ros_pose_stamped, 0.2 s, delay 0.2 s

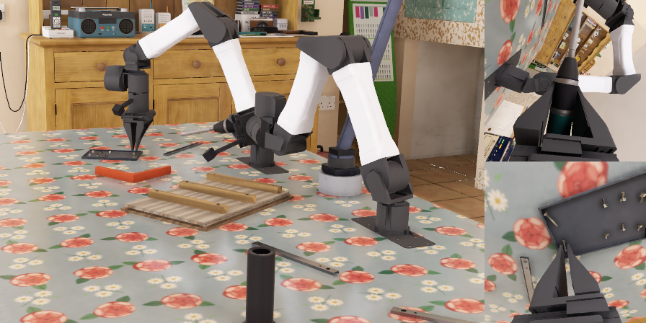R 343 -518 25, 0 0 -100, 84 -54 0, 8. L 183 -217 128, -20 -98 3, 32 -3 95, 34. Camera 938 1542 473, -40 -89 -22, -92 40 2
right_pose: {position: {x: 0.3431, y: -0.5178, z: 0.0249}, orientation: {x: 0.877, y: 0.481, z: -0.002, w: 0.001}}
right_gripper: {position: 0.0080}
left_pose: {position: {x: 0.1828, y: -0.2166, z: 0.1283}, orientation: {x: 0.694, y: 0.044, z: -0.187, w: 0.694}}
left_gripper: {position: 0.0344}

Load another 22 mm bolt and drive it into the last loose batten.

right_pose: {position: {x: 0.3423, y: -0.5180, z: 0.0199}, orientation: {x: 0.877, y: 0.481, z: -0.002, w: 0.003}}
right_gripper: {position: 0.0079}
left_pose: {position: {x: 0.1828, y: -0.2166, z: 0.1282}, orientation: {x: 0.694, y: 0.044, z: -0.187, w: 0.694}}
left_gripper: {position: 0.0244}
